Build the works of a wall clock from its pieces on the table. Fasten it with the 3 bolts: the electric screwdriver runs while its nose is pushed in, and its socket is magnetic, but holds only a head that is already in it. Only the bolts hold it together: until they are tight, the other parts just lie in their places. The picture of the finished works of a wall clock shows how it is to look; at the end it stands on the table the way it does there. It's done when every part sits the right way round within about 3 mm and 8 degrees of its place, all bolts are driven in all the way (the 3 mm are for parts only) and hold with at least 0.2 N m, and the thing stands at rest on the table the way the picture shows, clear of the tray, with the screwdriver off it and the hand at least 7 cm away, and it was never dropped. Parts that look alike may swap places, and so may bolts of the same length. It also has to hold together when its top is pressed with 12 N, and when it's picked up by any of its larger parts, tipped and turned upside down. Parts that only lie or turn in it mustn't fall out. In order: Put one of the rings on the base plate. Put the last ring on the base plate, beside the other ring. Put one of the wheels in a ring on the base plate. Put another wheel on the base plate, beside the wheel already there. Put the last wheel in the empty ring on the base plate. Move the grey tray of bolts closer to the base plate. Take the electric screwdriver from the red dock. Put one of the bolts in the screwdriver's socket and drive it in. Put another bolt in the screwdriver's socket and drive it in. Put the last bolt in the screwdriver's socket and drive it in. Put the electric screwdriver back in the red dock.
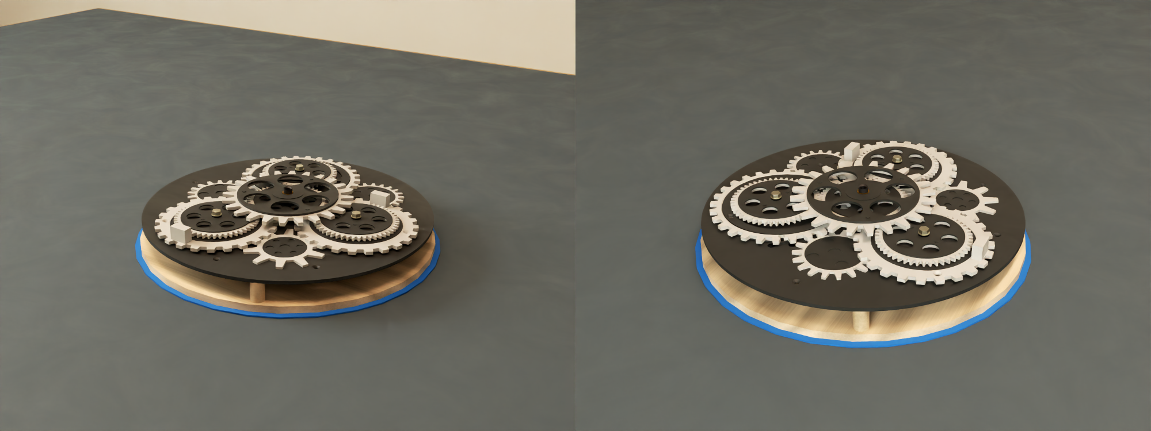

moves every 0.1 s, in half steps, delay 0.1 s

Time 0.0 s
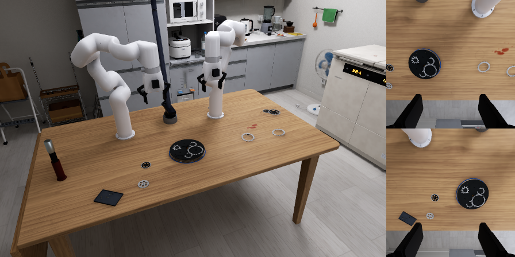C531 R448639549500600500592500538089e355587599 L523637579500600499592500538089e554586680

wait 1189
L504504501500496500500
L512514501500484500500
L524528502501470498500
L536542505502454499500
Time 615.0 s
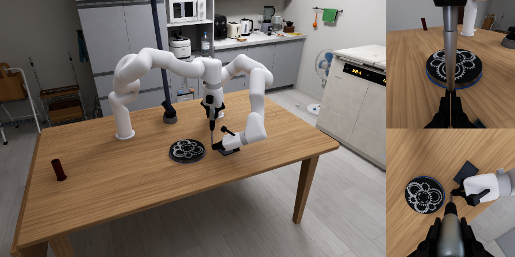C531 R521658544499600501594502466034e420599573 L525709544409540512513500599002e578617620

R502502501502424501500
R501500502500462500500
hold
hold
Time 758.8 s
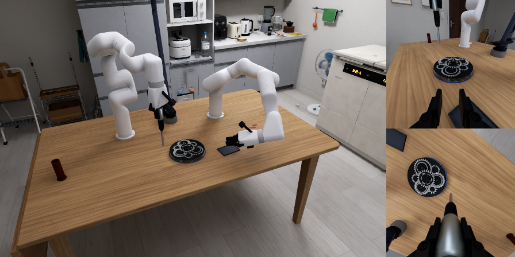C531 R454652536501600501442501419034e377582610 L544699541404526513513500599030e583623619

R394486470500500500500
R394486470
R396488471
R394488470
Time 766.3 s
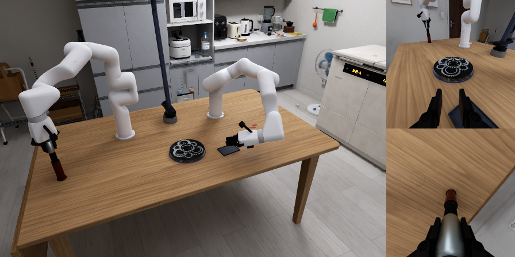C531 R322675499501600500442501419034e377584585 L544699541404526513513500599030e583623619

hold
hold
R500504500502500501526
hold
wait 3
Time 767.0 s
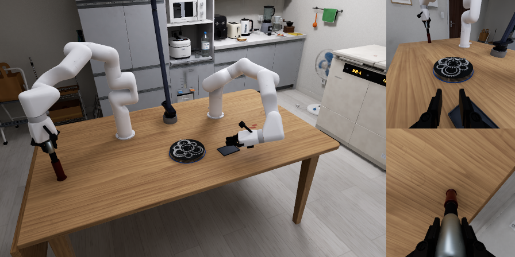C531 R322675499502600501442502419042e377584585 L544699541404526513513500599030e583623619

hold
hold
hold
hold
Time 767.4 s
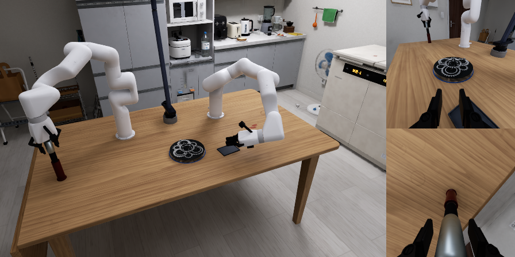C531 R322675499501600501442502419061e377584585 L544699541404526513513500599030e583623619

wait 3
R500492500
R500476500
R499456498
R499436498
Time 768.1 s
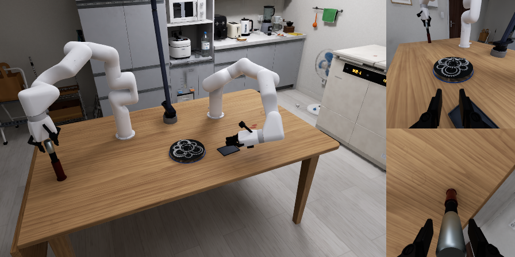C531 R322673499501600501442502419061e376584586 L544699541404526513513500599030e583623619

R500428500
R498434499
R500450500500500500500
R500462500
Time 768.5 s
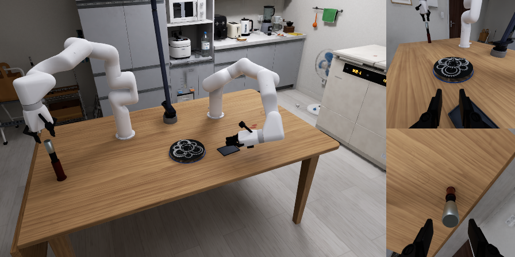C531 R322658499501600500442501419061e375583589 L544699541404526513513500599030e583623619

R500476500
R502490501
hold
hold
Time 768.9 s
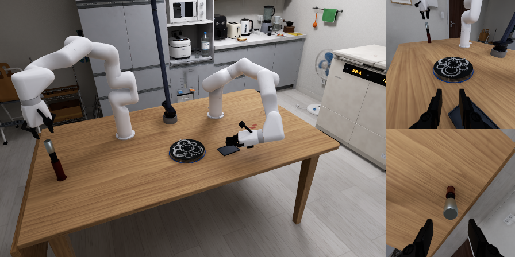C531 R322654499501600500442501419061e375583590 L544699541404526513513500599030e583623619

hold
hold
hold
hold
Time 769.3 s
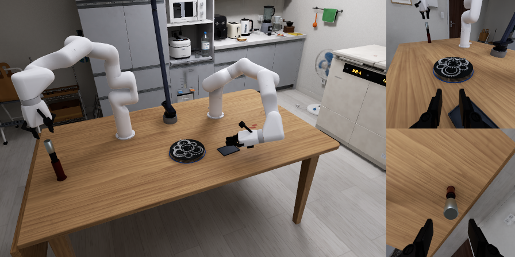C531 R322654499501600500442501419061e375583591 L544699541404526513513500599030e583623619

hold
hold
hold
hold
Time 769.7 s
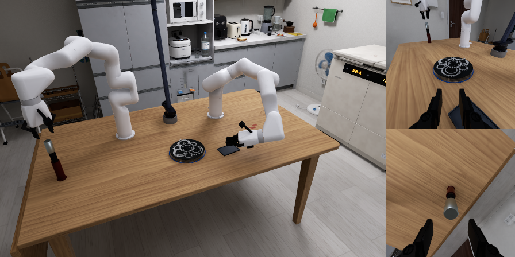C531 R322654499501600500442501419061e375583591 L544699541404526513513500599030e583623619

done
